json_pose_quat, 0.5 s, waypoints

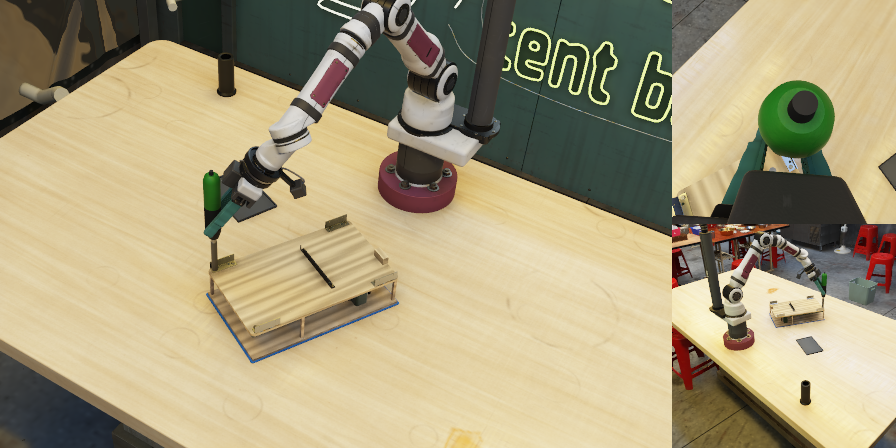R 510 -164 186, 27 -48 -84, -87 -50 0, 30. Camera 1498 624 1301, -66 -36 -66, -52 85 5
{"arm": {"position": [0.510, -0.164, 0.186], "rotation": [0.144, 0.830, -0.478, 0.248], "gripper": 0.030}}

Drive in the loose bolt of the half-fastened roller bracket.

{"arm": {"position": [0.510, -0.165, 0.183], "rotation": [0.144, 0.828, -0.480, 0.252], "gripper": 0.000}}
